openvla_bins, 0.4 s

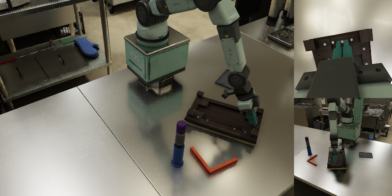R 445 93 1140, 41 80 43, -44 59 -68, 6. Camera 882, 0 -76 -65

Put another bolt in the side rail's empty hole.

129 132 131 128 131 128 0
